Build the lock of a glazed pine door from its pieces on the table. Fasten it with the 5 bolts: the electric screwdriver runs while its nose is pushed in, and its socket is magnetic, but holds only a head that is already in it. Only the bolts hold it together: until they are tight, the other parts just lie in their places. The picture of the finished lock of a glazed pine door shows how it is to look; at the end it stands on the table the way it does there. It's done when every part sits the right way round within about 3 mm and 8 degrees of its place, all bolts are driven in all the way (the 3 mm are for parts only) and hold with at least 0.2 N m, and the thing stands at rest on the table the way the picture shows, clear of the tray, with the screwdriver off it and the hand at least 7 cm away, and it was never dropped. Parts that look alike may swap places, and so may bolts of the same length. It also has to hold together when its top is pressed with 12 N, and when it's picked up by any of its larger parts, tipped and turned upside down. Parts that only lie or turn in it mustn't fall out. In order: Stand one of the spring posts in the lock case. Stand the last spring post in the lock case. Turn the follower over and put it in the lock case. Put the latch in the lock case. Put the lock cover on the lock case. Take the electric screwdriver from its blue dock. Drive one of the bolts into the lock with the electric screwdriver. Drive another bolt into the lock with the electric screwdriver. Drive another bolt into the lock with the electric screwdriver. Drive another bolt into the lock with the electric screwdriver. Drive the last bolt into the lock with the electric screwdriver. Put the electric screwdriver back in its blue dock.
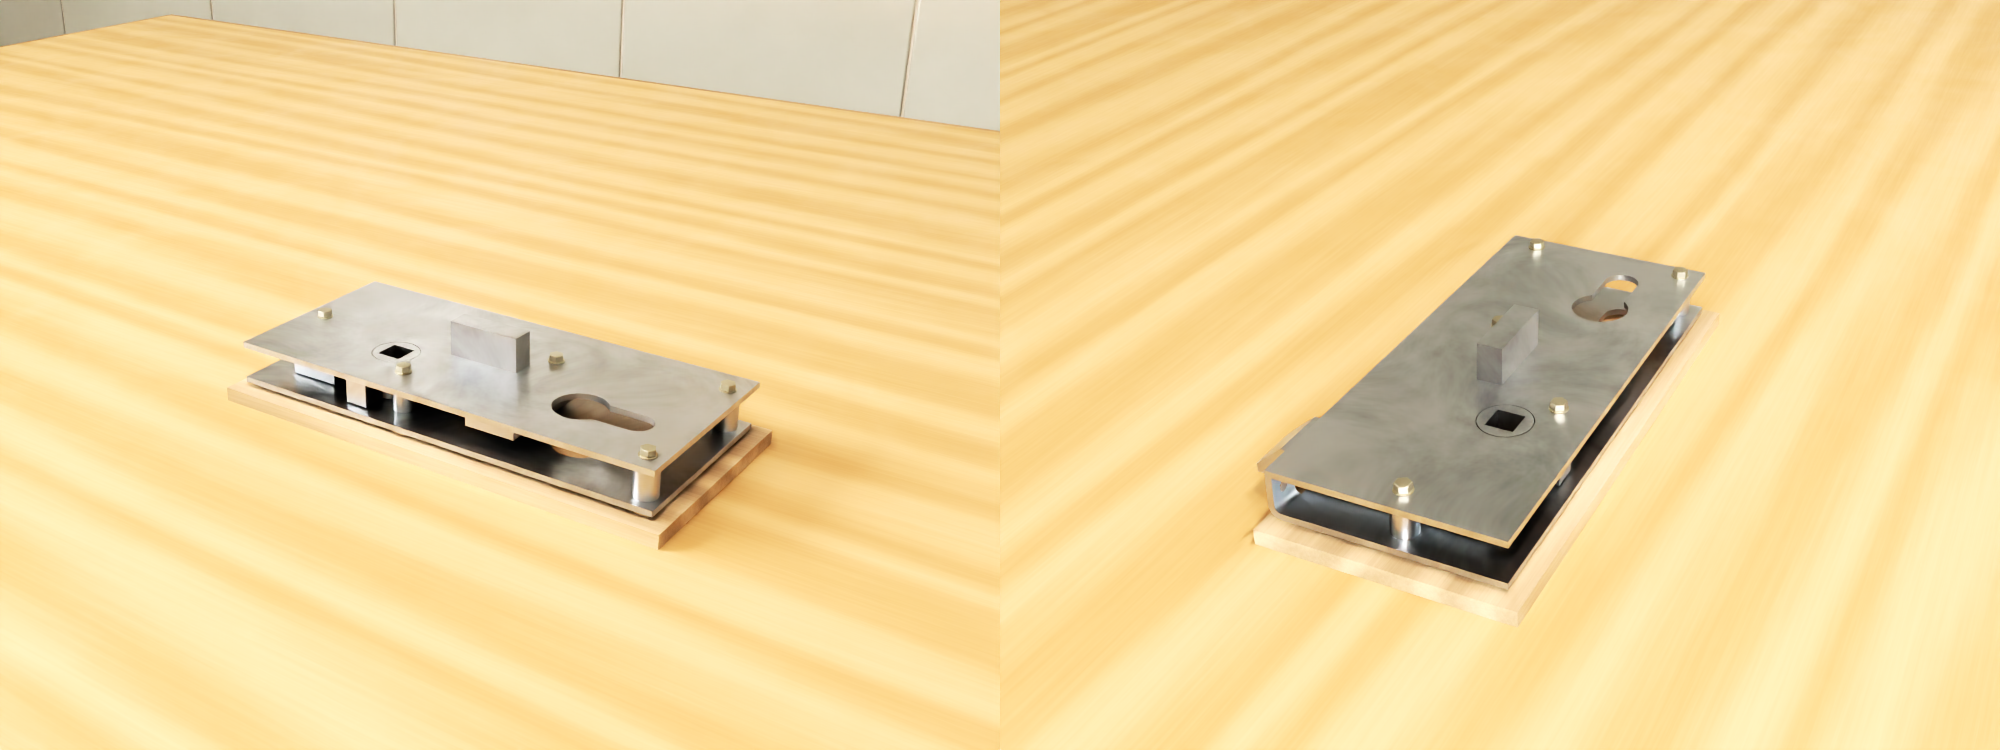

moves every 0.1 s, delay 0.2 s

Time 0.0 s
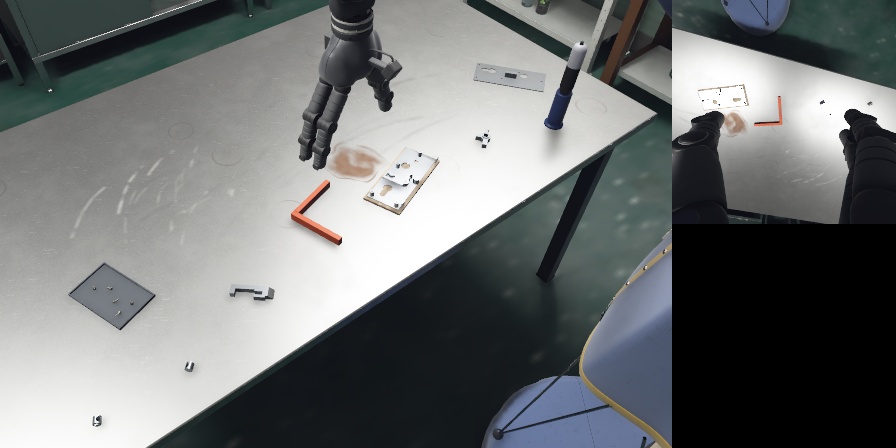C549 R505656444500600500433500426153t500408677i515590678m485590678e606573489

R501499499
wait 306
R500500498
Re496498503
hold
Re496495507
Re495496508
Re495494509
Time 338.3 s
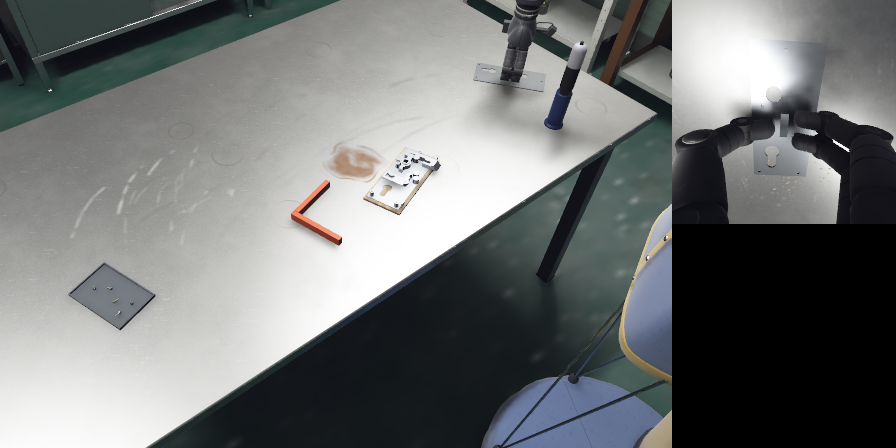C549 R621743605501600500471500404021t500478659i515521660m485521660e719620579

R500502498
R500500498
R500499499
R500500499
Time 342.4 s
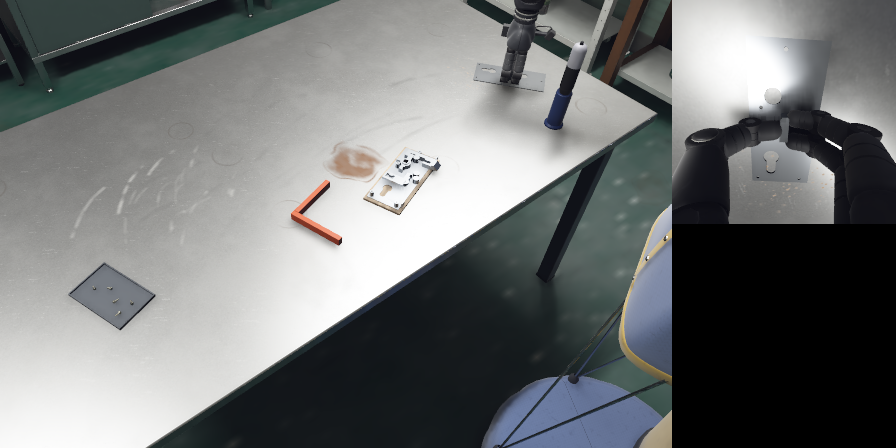C549 R621745605501600500471500404005t500486658i515513660m485513660e719621579

Rt500497501m500505501
Ri500501501m500502501
hold
Ri500499500
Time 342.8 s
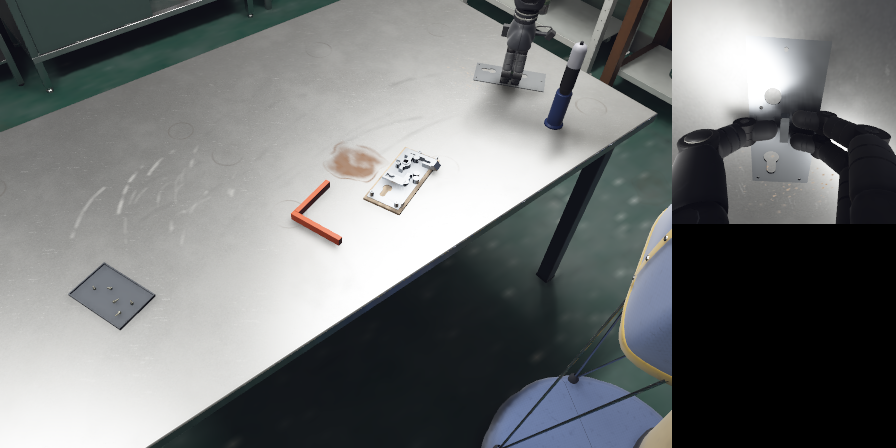C549 R621745605501600500471500404016t500481658i515519660m485519660e719621579

hold
R500498499
R500497498m500499500
R500496498e502505500
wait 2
R500498499
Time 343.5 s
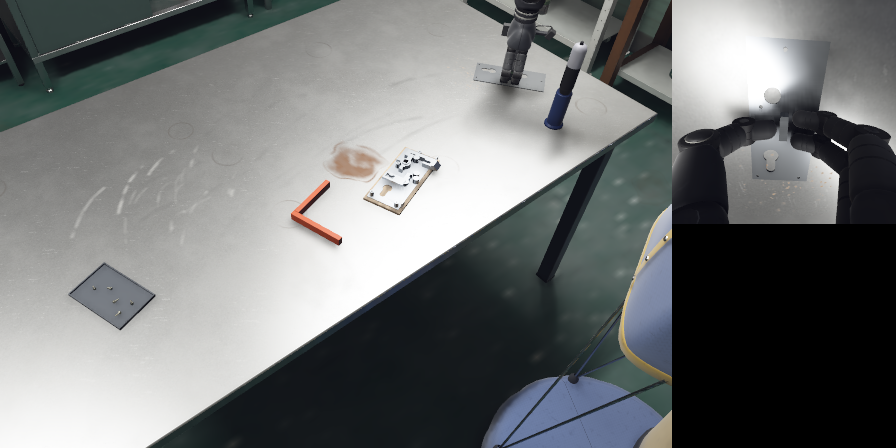C549 R621744605500600500471500404017t500480659i515519660m485519660e720621579

hold
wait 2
R501499499
R501501499
hold
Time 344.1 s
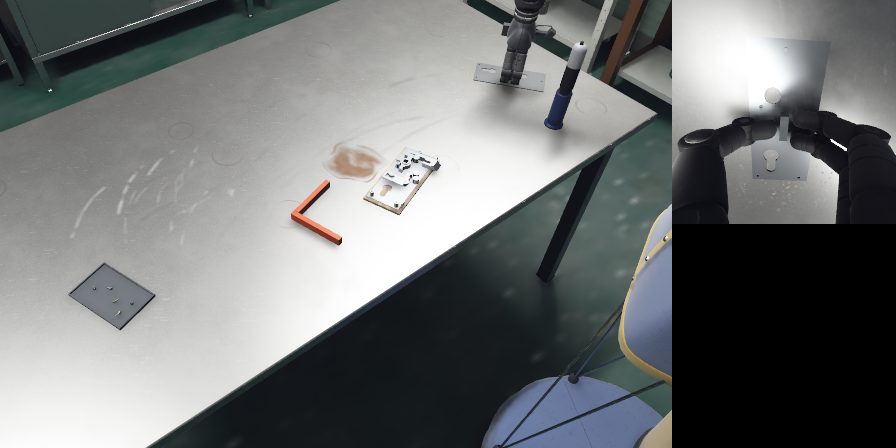C549 R621744605500600500471500404017t500480659i515519660m485519660e720622579

R500500499
R500498499
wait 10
Rt500501500m500499500
Rt500505500i500495500m500495500
hold
Rt500504500i500495500m500495500
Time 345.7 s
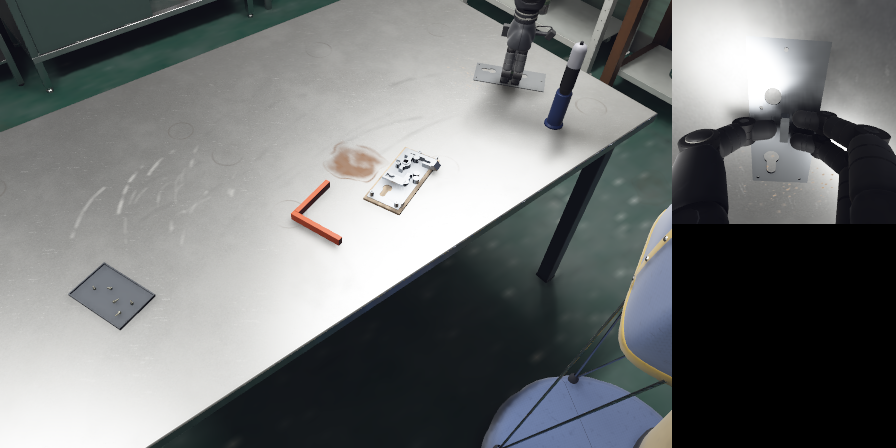C549 R621745605501600500471500404017t500480659i515519660m485518660e720622579

Rt500503500i500495500m500498500
Rt500499500i500499500m500499500
Rt500506496i500495497m500494497
Rt500513491i500489493m500488493
Rt500517489i500486491m500485491
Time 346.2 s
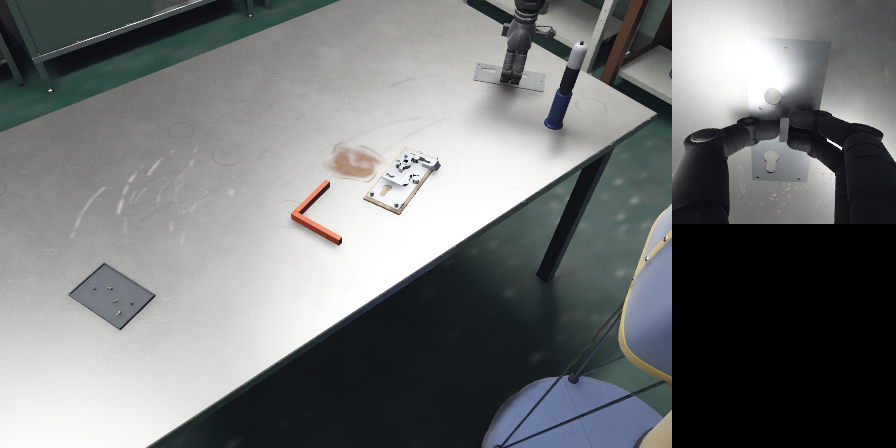C549 R621745605500600500471500404008t500484659i515514661m485514661e720622579

Rt500514491
Rt500516490i500485492m500485492
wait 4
Rt500514491i500487493m500487493
Rt500506496i500494497m500494497
Rt500499500i500501500m500501500
Rt500498500i500502500m500502500
Rt500496500i500504500m500504500
Rt500494500i500506500m500506500
hold
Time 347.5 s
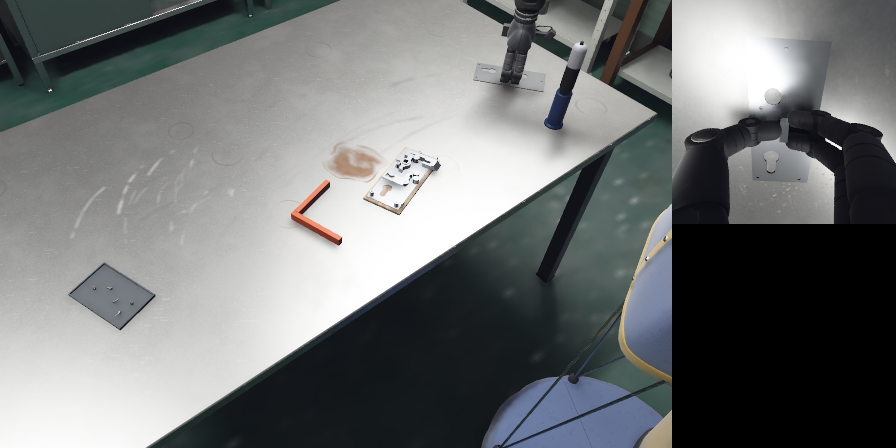C549 R621745605501600500471500404004t500486658i515513660m485513660e720622579

Rt500497501
hold
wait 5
R500496499
hold
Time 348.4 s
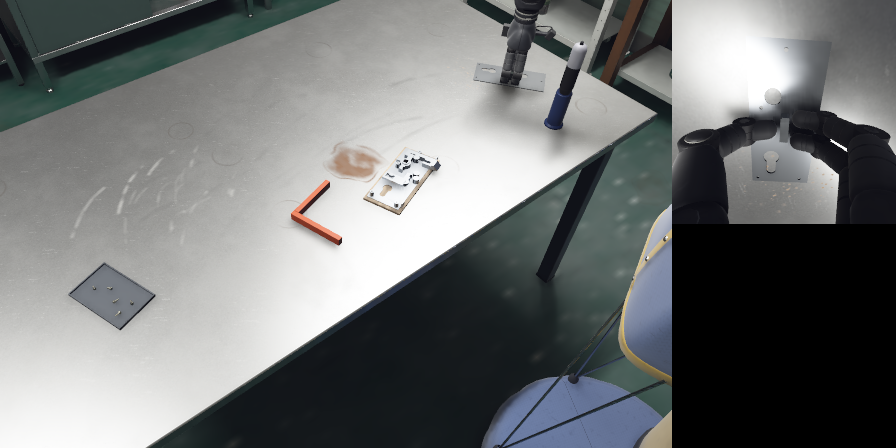C549 R621745605501600500471500404016t500480659i515518660m485518660e720622579

hold
R501498498
hold
hold
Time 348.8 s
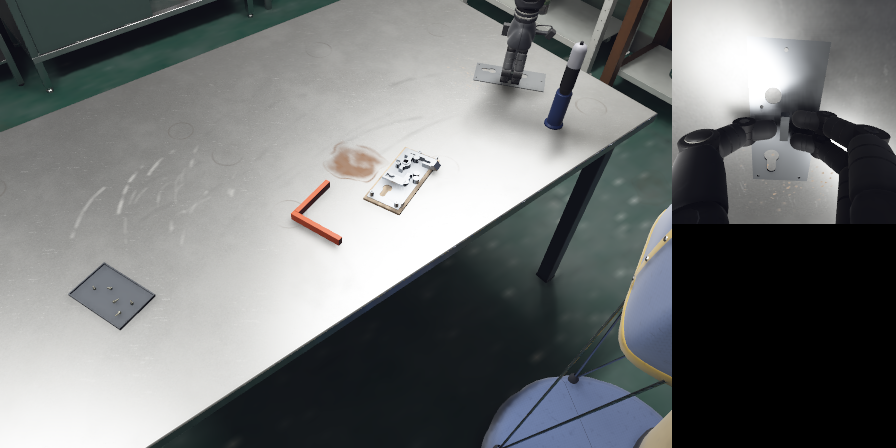C549 R621744605500600500471500404016t500480659i515518660m485518660e720622579

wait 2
R500500499501499501500
R500501499
R501501499
R500500499
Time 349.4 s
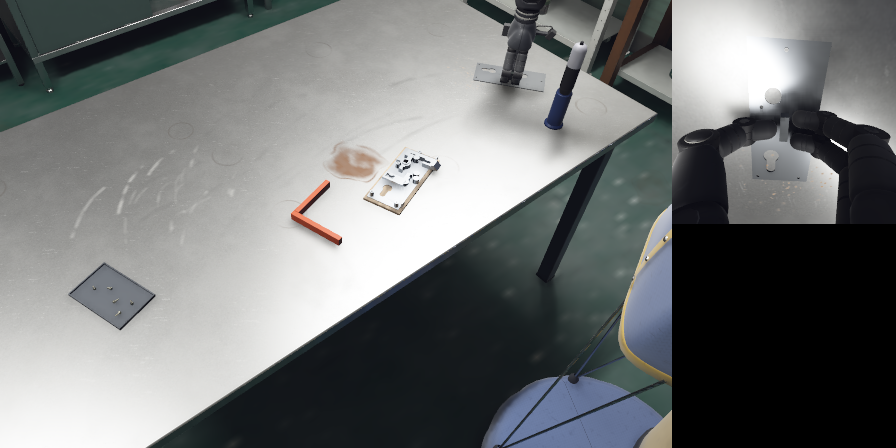C549 R621745605500600501472501404016t500480659i515518660m485518660e720622579

R500501499
R500498499
Ri500501501
hold
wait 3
